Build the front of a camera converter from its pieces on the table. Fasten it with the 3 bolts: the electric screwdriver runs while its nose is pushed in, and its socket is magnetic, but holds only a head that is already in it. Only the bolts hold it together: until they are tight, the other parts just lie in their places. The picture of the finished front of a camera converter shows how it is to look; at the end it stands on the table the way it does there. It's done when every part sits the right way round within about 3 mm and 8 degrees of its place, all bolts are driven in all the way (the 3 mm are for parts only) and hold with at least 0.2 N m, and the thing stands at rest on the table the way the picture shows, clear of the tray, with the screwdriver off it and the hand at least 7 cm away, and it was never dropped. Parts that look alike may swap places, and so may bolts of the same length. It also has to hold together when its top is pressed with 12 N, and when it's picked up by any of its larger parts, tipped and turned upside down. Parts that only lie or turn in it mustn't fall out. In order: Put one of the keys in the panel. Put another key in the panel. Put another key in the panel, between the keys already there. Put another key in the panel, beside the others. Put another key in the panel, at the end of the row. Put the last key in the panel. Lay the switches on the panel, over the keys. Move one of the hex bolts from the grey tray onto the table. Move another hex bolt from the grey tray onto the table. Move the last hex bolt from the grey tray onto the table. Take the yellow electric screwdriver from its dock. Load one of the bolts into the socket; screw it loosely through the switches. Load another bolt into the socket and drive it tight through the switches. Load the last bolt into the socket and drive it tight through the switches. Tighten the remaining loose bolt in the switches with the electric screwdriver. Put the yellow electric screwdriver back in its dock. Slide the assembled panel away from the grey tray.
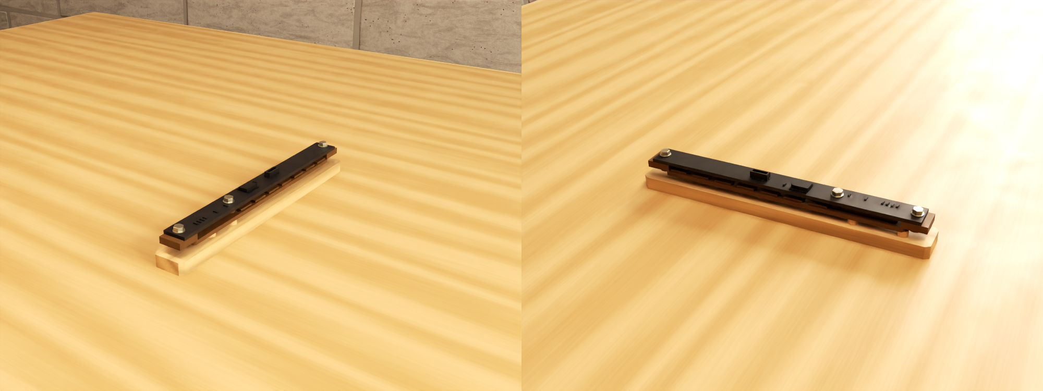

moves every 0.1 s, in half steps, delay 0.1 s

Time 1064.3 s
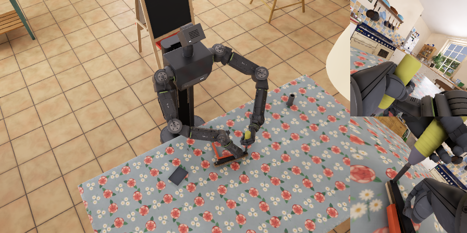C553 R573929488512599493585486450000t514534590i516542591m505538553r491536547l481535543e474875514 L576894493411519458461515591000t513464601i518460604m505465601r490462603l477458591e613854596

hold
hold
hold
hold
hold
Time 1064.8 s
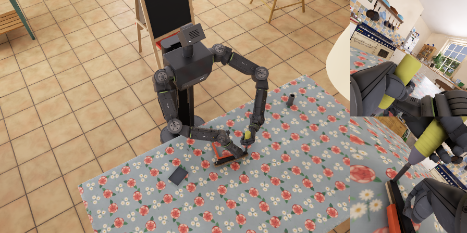C553 R573929488512599493585486450000t514534590i516542591m505538553r491536547l481535543e474875514 L576894493411519458461515591000t513464601i518460604m505465601r490462603l477458591e613854596

hold
hold
hold
hold
hold
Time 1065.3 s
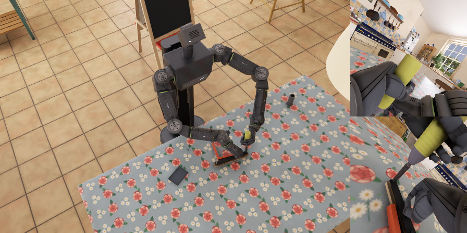C553 R573929488512599493585486450000t514534590i516542591m505538553r491536547l481535543e474875514 L576894493411519458461515591000t513464601i518460604m505465601r490462603l477458591e613854596

hold
hold
hold
hold
hold
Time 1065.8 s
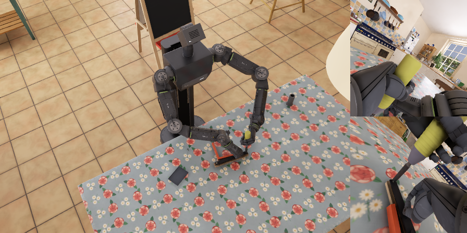C553 R573929488512599493585486450000t514534590i516542591m505538553r491536547l481535543e474875514 L576894493411519458461515591000t513464601i518460604m505465601r490462603l477458591e613854596

hold
Ll501505498
hold
hold
hold
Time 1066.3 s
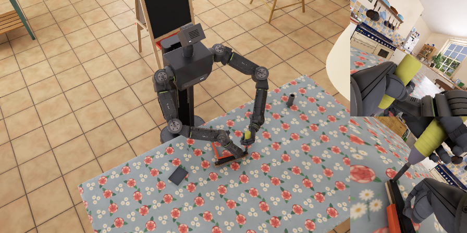C553 R573929488512599493585486450000t514534590i516542591m505538553r491536547l481535543e474875514 L576894493411519458461515591000t513464601i518460604m505465601r490462603l477458591e613854596

hold
hold
hold
hold
hold
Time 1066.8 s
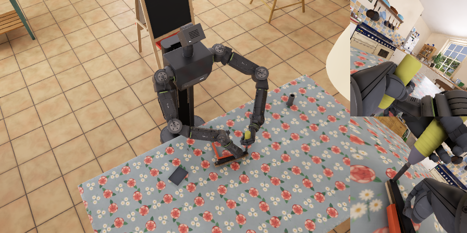C553 R573929488512599493585486450000t514534590i516542591m505538553r491536547l481535543e474875514 L576894493411519458461515591000t513464601i518460604m505465601r490462603l477458591e613854596

hold
L498500504
L498496504
L498492504
L496492502
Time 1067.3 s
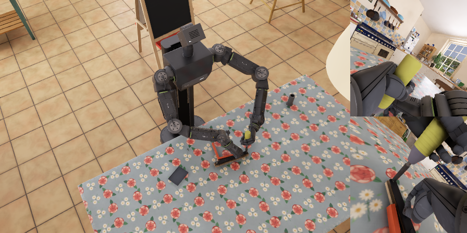C553 R573929488512599493585486450000t514534590i516542591m505538553r491536547l481535543e474875514 L576894493411519458461515591000t513464601i518460604m505465601r490462603l477458591e613854596

L496492502l502504499
hold
hold
Ll503505498
hold
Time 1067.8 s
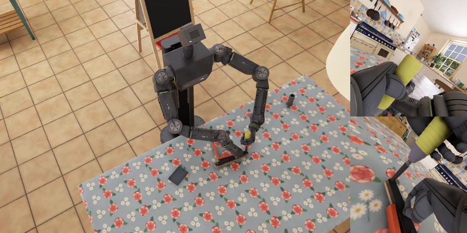C553 R573929488512599493585486450000t514534590i516542591m505538553r491536547l481535543e474875514 L576893493411519458461514591000t513464601i518460604m505465601r490462603l476459591e614853597

hold
hold
Ll504504498
hold
hold
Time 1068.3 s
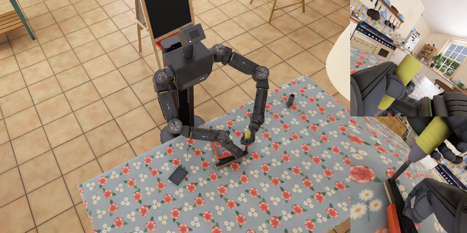C553 R573929488512599493585486450000t514534590i516542591m505538553r491536547l481535543e474875514 L576893493411518458460514591000t513464601i518460604m505465601r490462603l476460590e614853597

hold
hold
hold
hold
hold
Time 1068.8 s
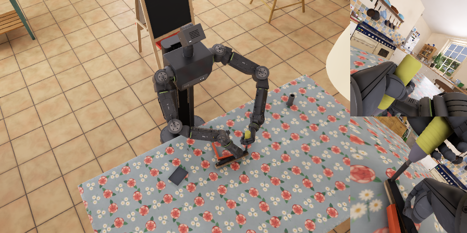C553 R573929488512599493585486450000t514534590i516542591m505538553r491536547l481535543e474875514 L576893493411519458461514591000t513464601i518460604m505465601r490462603l477460590e614853596

hold
hold
hold
Ll504503499
hold
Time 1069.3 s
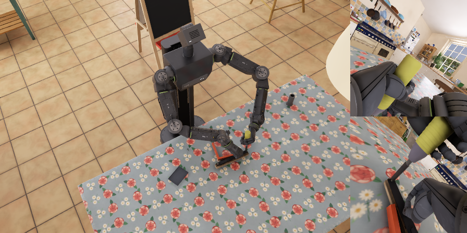C553 R573929488512599493585486450000t514534590i516542591m505538553r491536547l481535543e474875514 L576893493411519458461514591000t513464601i518460604m505465601r490462603l477460590e614853596

hold
hold
L498496502
hold
hold
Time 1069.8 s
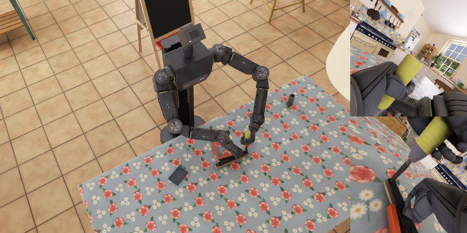C553 R573929488512599493585486450000t514534590i516542591m505538553r491536547l481535543e474875514 L576893493411519458460513591000t513464601i518460604m505465601r490462603l477460591e614853597

Li497526483
hold
hold
Li497525484
hold
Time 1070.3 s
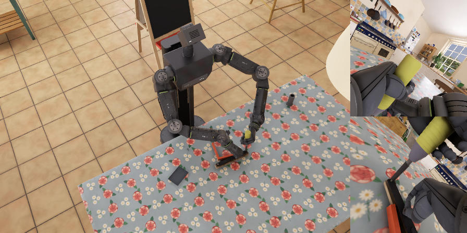C553 R573929488512599493585486450000t514534590i516542591m505538553r491536547l481535543e474875514 L576893493411519458460513591000t513464601i518460604m505465601r490462603l477460591e614853597

hold
hold
Ll503503498
hold
hold
Ll502502499
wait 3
Ll501502499
hold
hold
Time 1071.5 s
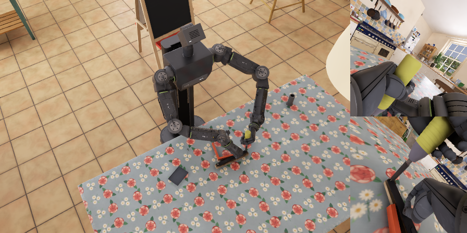C553 R573929488512599493585486450000t514534590i516542591m505538553r491536547l481535543e474875514 L576893493411519458460513591000t513464601i518460604m505465601r490462603l477461590e614853597

hold
hold
hold
hold
hold
Ll501502500
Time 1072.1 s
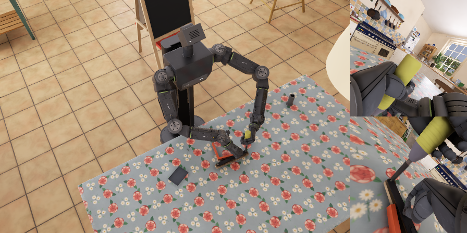C553 R573929488512599493585486450000t514534590i516542591m505538553r491536547l481535543e474875514 L576893493411519458460513591000t513464601i518460604m505465601r490462603l477461590e614853597

hold
hold
Ll502503499
hold
hold
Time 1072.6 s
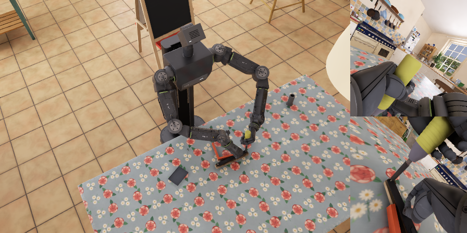C553 R573929488512599493585486450000t514534590i516542591m505538553r491536547l481535543e474875514 L576893493411519458460513591000t513464601i518460604m505465601r490462603l477460591e614853597

hold
hold
Ll503504498
hold
hold
Ll502503499
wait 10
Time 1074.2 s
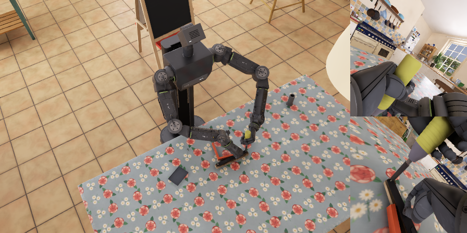C553 R573929488512599493585486450000t514534590i516542591m505538553r491536547l481535543e474875514 L576893493411519458460513591000t513464601i518460604m505465601r490462603l477460591e614853597

hold
hold
Ll503504498
hold
hold
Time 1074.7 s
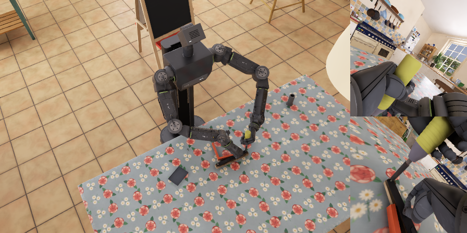C553 R573929488512599493585486450000t514534590i516542591m505538553r491536547l481535543e474875514 L576893493411519458460513591000t513464601i518460604m505465601r490462603l477461590e614853597

hold
hold
Ll502503499
hold
hold
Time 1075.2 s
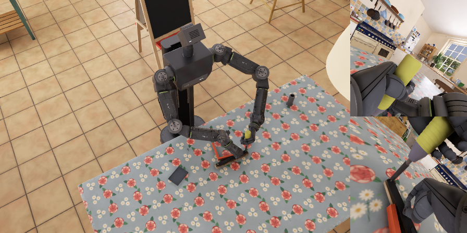C553 R573929488512599493585486450000t514534590i516542591m505538553r491536547l481535543e474875514 L576893493411519458460513591000t513464601i518460604m505465601r490462603l477461590e614853597

hold
hold
hold
hold
hold
Ll503503499
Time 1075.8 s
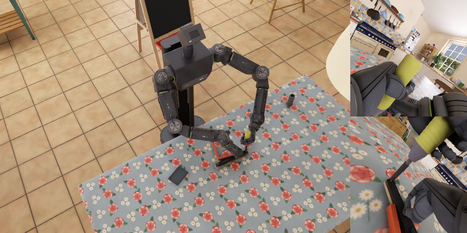C553 R573929488512599493585486450000t514534590i516542591m505538553r491536547l481535543e474875514 L576893493411519458460513591000t513464601i518460604m505465601r490462603l477461590e614853597

hold
hold
Ll503504498
hold
hold
